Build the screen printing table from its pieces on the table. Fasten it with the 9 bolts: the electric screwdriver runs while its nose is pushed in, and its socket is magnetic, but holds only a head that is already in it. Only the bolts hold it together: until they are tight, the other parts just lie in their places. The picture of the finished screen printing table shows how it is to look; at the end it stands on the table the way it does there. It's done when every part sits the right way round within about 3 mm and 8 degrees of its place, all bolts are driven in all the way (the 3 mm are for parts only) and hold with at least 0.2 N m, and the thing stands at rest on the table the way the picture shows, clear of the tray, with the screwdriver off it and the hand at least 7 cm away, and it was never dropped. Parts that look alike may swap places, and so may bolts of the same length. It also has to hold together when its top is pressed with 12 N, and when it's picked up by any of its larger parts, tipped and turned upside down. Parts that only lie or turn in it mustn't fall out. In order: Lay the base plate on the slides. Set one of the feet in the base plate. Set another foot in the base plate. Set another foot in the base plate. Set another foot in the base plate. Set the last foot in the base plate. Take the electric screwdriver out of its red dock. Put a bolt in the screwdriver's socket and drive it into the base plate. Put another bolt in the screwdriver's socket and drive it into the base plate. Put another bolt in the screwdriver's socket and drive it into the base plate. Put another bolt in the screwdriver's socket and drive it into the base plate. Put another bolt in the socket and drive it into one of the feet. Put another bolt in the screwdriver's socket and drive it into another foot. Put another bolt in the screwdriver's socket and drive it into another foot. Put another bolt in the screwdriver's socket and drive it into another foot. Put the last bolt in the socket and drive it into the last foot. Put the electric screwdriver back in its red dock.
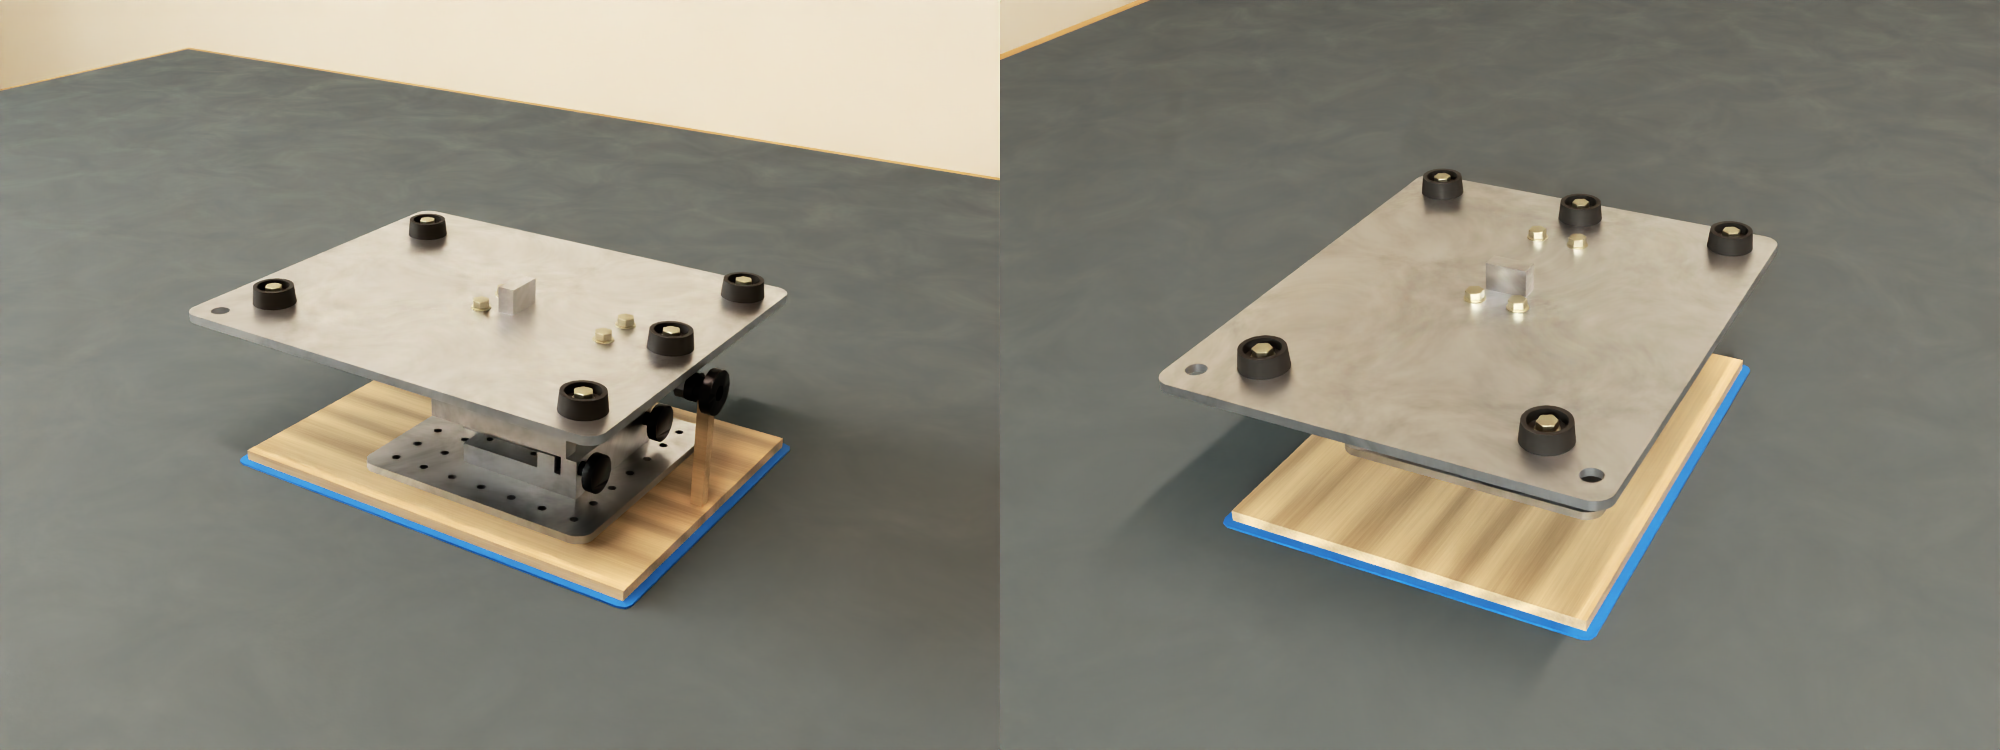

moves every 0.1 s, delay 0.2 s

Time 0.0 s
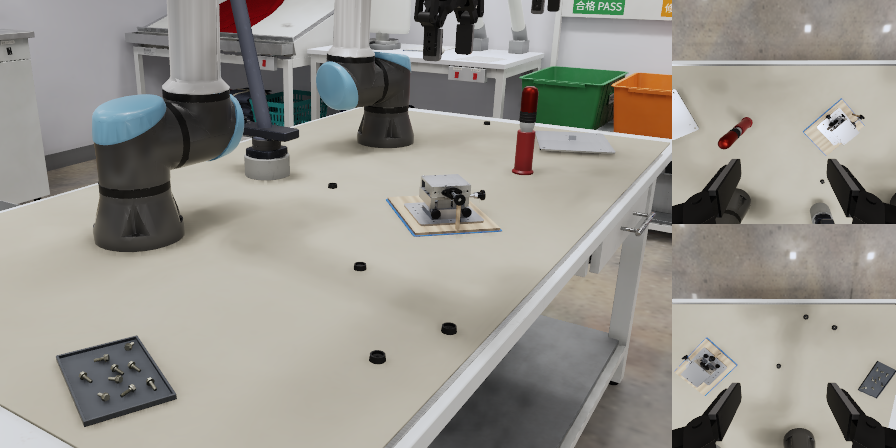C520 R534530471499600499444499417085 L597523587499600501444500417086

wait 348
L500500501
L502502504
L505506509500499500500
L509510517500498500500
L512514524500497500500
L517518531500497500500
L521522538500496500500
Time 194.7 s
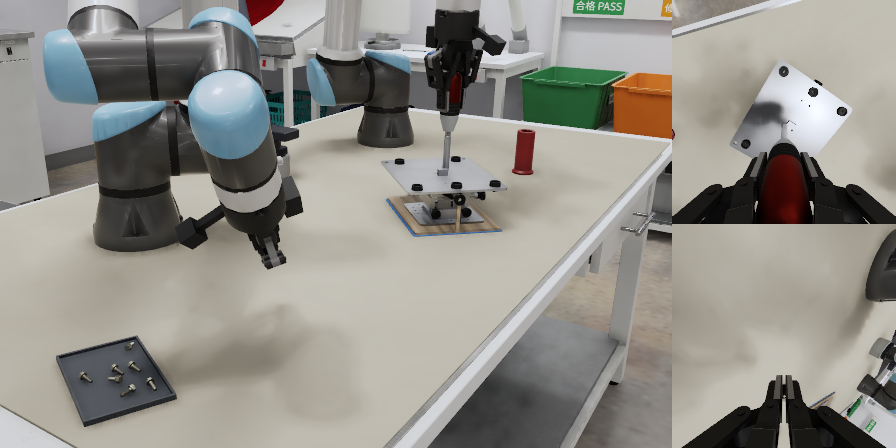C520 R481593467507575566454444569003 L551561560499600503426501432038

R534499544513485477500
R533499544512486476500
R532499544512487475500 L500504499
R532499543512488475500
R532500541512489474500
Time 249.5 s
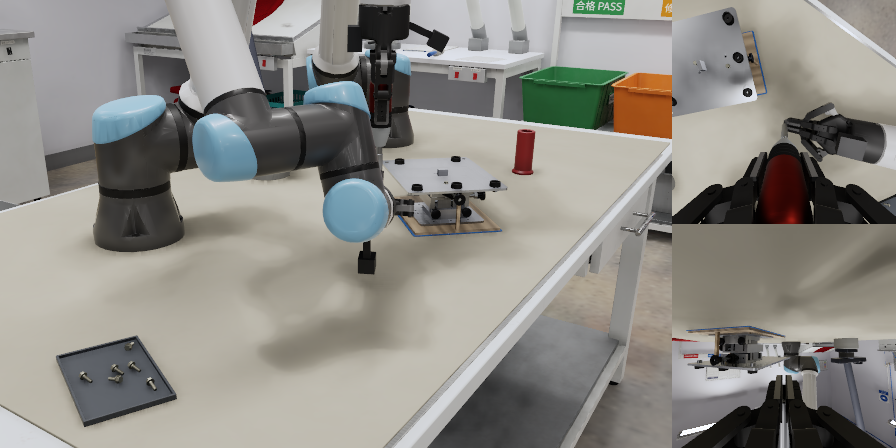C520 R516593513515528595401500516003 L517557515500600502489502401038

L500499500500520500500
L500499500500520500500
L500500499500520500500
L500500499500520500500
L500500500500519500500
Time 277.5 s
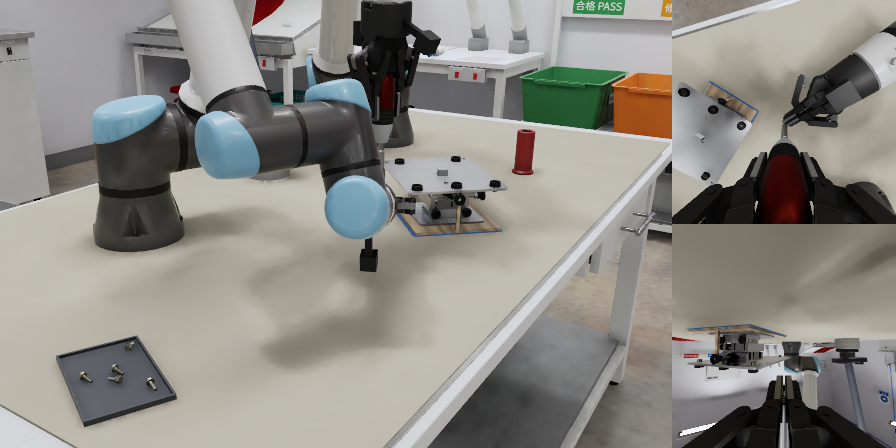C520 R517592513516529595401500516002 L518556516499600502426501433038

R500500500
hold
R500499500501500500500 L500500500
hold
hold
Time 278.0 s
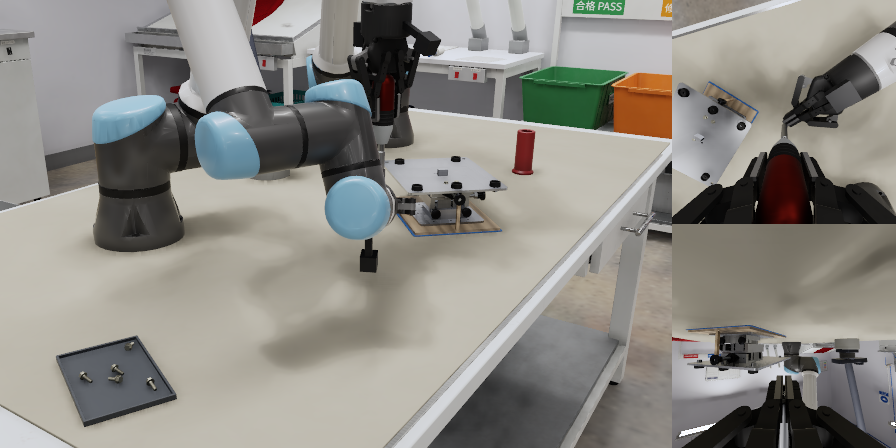C520 R517592514515529595401500516002 L518556516500600502426501433038

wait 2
L500500500500499500500
L500500500500497500500
L500500500500494500500
L500500501500490500500
R500500500 L500500501500486500500
L500500501500483500500
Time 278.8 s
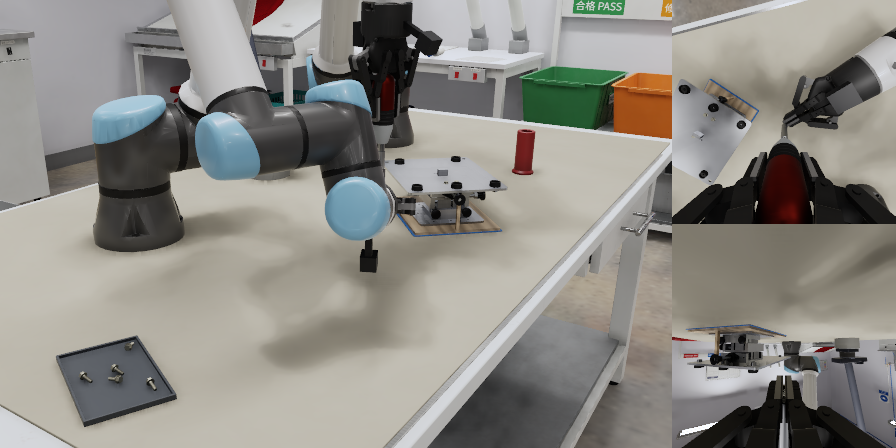C520 R517592514515528595401500516002 L518556516499600503431501428038

L500500500500481500500
L500498500500480500500
L500499500500504500500
hold
hold
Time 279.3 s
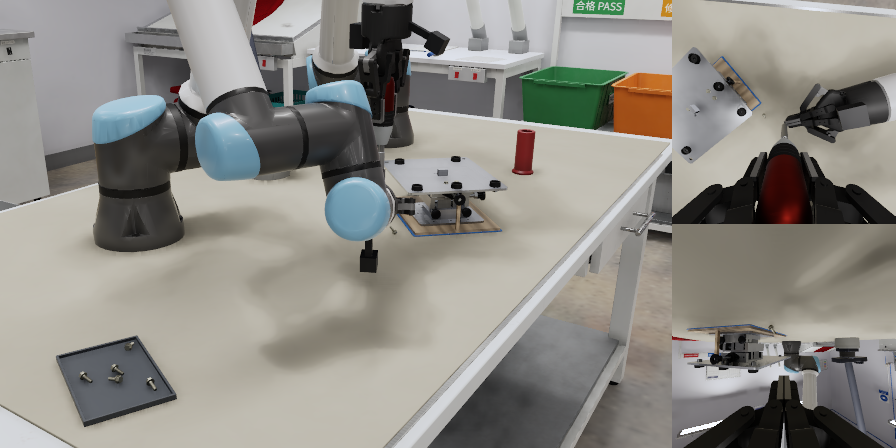C520 R517592513515528595401500516000 L518556516499600503455502411038

hold
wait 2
R500500500500500500514
R500499498
R499499496
R499498494
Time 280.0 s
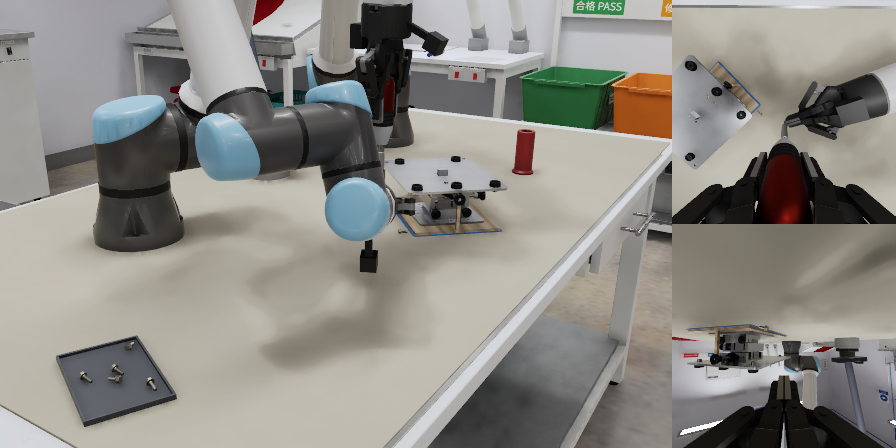C520 R517592513515528595401500516012 L518556516499600503445502416038

R498497492
R498497490
R499497490
R500498493
R499499496
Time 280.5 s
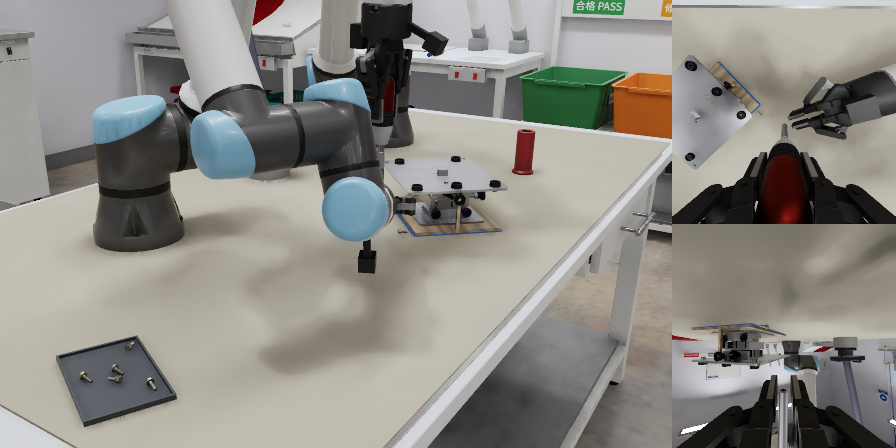C520 R516591509516528595401500516014 L518556516499600503445502416038

R499500498
hold
hold
hold
hold
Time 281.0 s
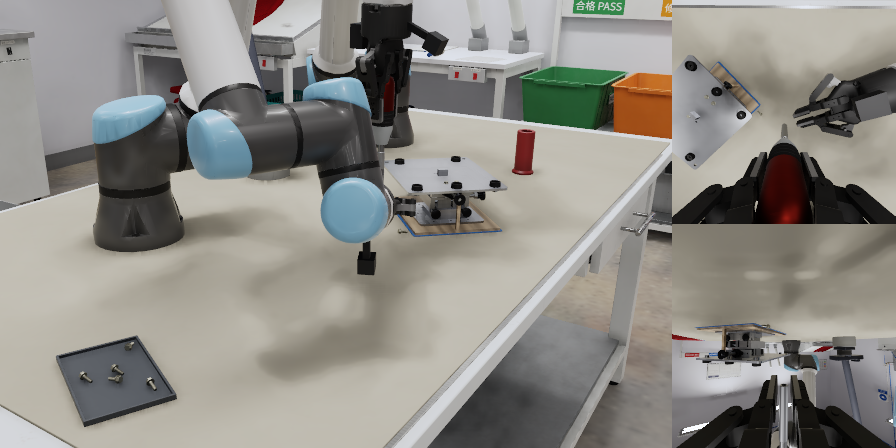C520 R516591508515528595401500516014 L518556516499600503445502416038

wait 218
L500498500
L500497500
L500495500
L500493500
L500491500
L500491501
L500492500
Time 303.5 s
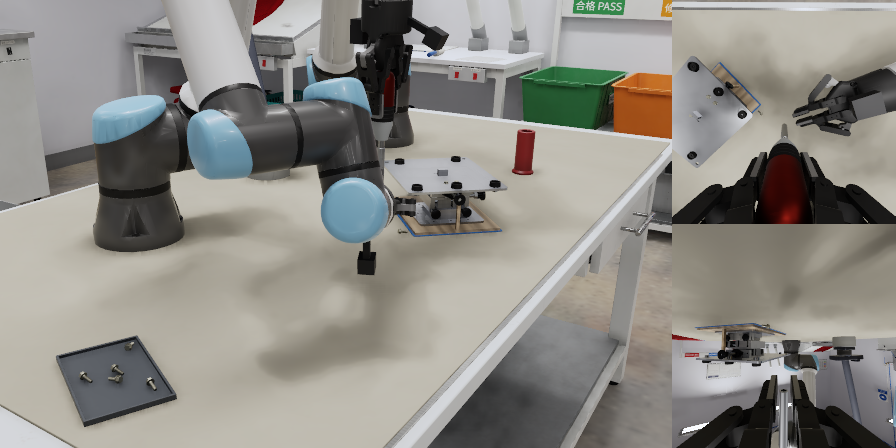C520 R516591508515528595401500516014 L518554516499600503445502416038

L500494500
L500496500
hold
hold
hold
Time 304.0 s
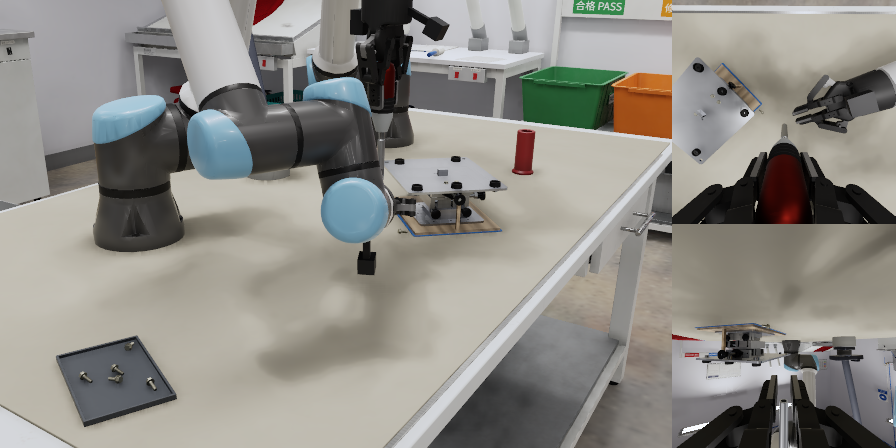C520 R516591508515528595401500516014 L518551516499600503445502416038

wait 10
R498500498499500500500
R495500494497500499500
R490499488494499497500
R484500481491498494500
R477500473487498493500
R471500466484497492500
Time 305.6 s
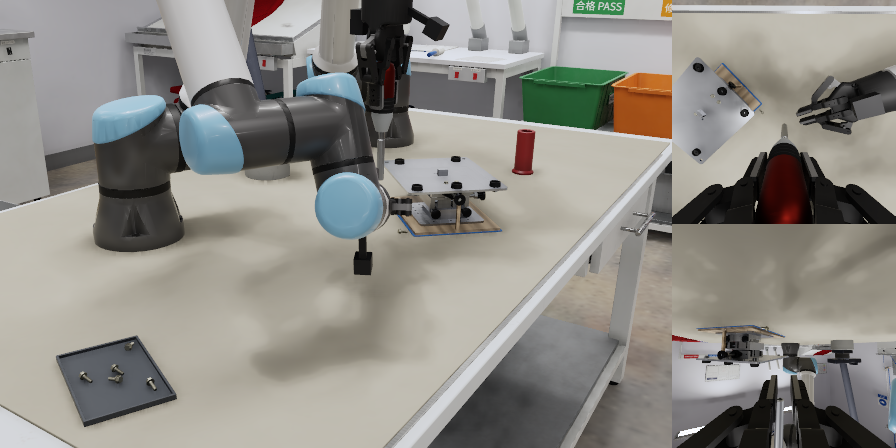C520 R512590504516533593401504515014 L518551516499600503445502416038

R467500462482496491503
R465502461480494490503
R465502462480493491495
R464501460480493492500
R463501459480492492500
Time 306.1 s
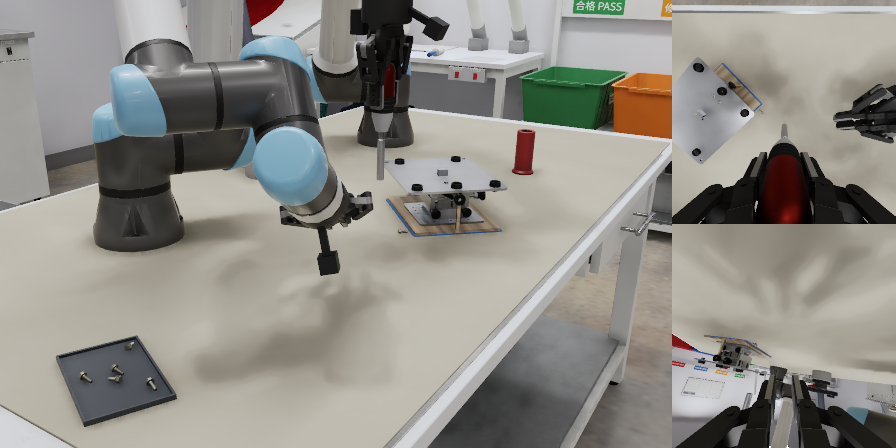C520 R496591485518557580403524504016 L518551516499600503445502416038

R463501459480492493500
R464502459479491494500
R464502459479490495500
R464503460480490496500
R465504461480490496500
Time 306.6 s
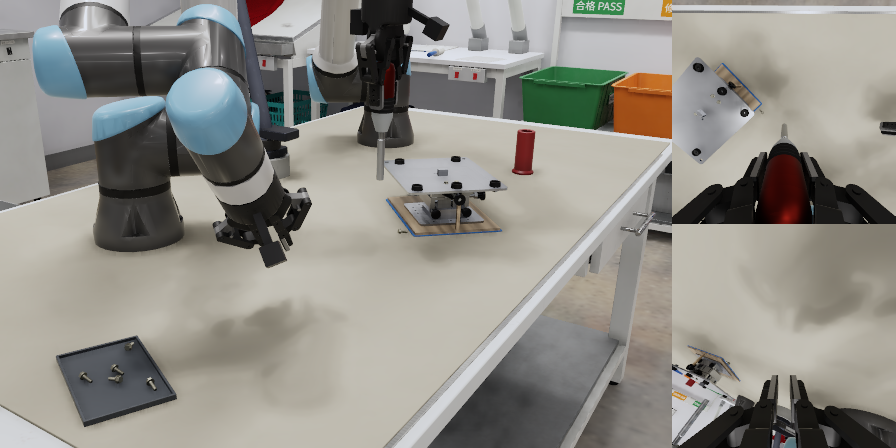C520 R476592463518580557408535480013 L518551516499600503445502416038

R465505460480489497500
R464505460480489498500
R463505459480489499500
R463504459480488499500
R463504460480488500500
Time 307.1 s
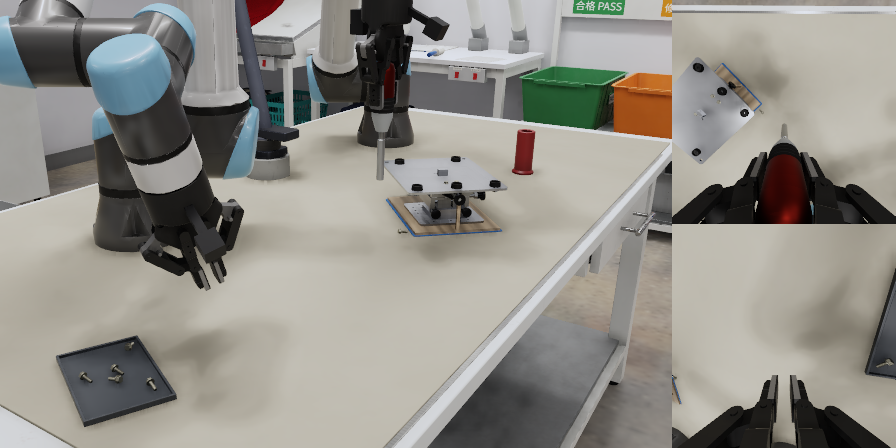C520 R456594442516594530417529452013 L518551516499600503445502416038

R464504460480489501500
R467504462482489502500
R472504468484491502500
R479503475487493502500
R485503483491495502500
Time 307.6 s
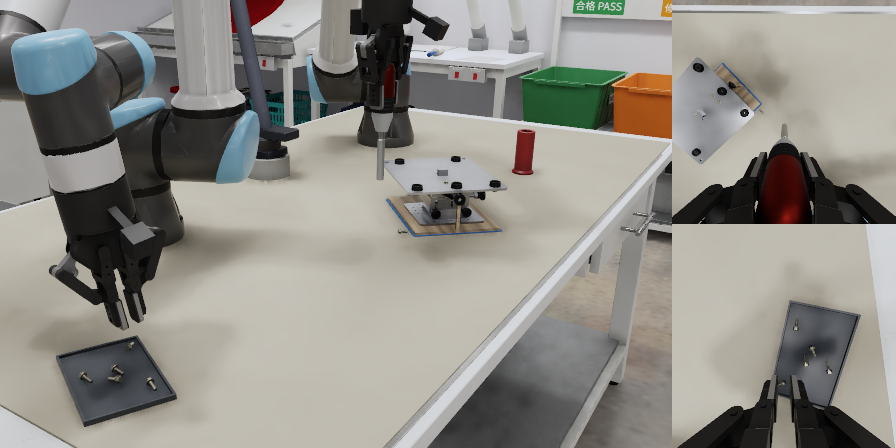C520 R437596421512599501430509429013 L518551516499600503445502416038

R491503490495497501500
R497501495
hold
R500500500499500501500
hold
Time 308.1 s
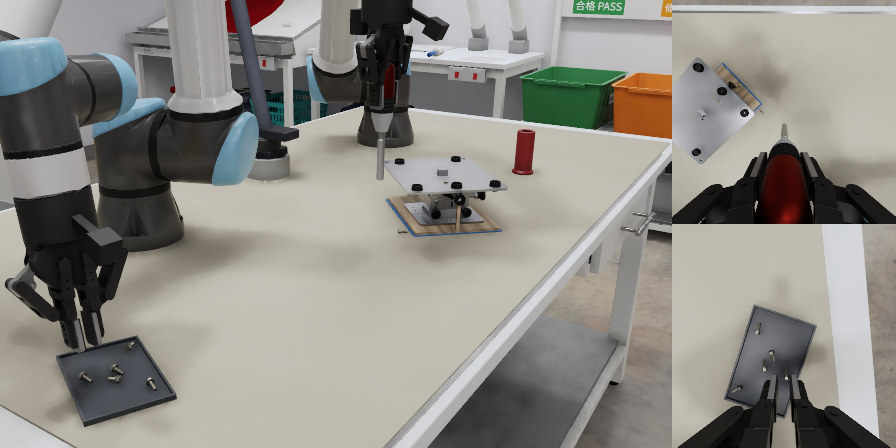C520 R432597415511599491435500424013 L518551516499600503445502416038

hold
hold
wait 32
R500503500
R501506499
R501510499
